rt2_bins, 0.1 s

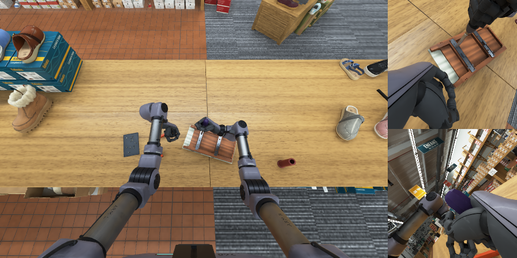R 473 -2 974, -46 88 10, 88 43 20, 0, tips 35 64 103, 21 39 66, 5 38 66, -11 34 63, -26 31 60. L 439 115 873, -80 -15 -58, -56 54 63, 0, tips 17 -40 106, 22 -53 106, 5 -43 71, -11 -40 63, -27 -37 57. Base. Head 0 69. Camera 216 0 1645, 36 0 -93, 0 -100 0

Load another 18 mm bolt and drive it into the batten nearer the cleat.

0 124 123 128 133 122 128 255 128 128 128 128 128 128 128 128 128 128 128 128 128 128 128 128 147 124 130 112 123 255 128 128 128 128 128 128 128 128 128 128 128 128 128 128 128 128 128 128 128 128
